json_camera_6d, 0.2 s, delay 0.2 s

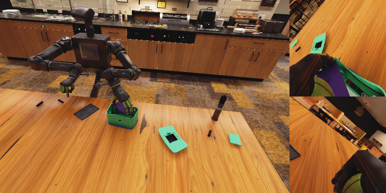R -561 -7 1105, -17 96 21, -26 16 -95, 0, tips 21 44 80, 17 48 124, 6 44 75, -10 40 67, -22 39 60. L -151 77 951, -7 82 57, -77 -41 49, 96, tips 15 16 120, 21 -113 120, 4 -112 122, -12 -113 118, -27 -103 103. Base. Camera 748, 5 -80 -59
{"right": {"position": [-0.561, -0.007, 1.105], "rotation": [0.951, 0.218, -0.220, -0.258, 0.164, -0.952], "gripper": 0.000, "thumb": [0.021, 0.044, 0.080], "index": [0.017, 0.048, 0.124], "middle": [0.006, 0.044, 0.075], "ring": [-0.010, 0.040, 0.067], "little": [-0.022, 0.039, 0.060]}, "left": {"position": [-0.151, 0.077, 0.951], "rotation": [-0.638, 0.401, -0.658, -0.767, -0.411, 0.493], "gripper": 0.096, "thumb": [0.015, 0.016, 0.120], "index": [0.021, -0.113, 0.120], "middle": [0.004, -0.112, 0.122], "ring": [-0.012, -0.113, 0.118], "little": [-0.027, -0.103, 0.103]}, "base": [0.000, 0.000, 0.000]}

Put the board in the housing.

{"right": {"position": [-0.561, -0.007, 1.105], "rotation": [0.951, 0.216, -0.221, -0.259, 0.164, -0.952], "gripper": 0.000, "thumb": [0.021, 0.044, 0.080], "index": [0.017, 0.047, 0.125], "middle": [0.006, 0.044, 0.075], "ring": [-0.010, 0.040, 0.066], "little": [-0.022, 0.039, 0.060]}, "left": {"position": [-0.149, 0.080, 0.947], "rotation": [-0.385, 0.506, -0.772, -0.921, -0.263, 0.287], "gripper": 0.096, "thumb": [0.013, 0.010, 0.121], "index": [0.020, -0.103, 0.124], "middle": [0.005, -0.109, 0.122], "ring": [-0.013, -0.109, 0.120], "little": [-0.028, -0.106, 0.101]}, "base": [0.000, 0.000, 0.000]}
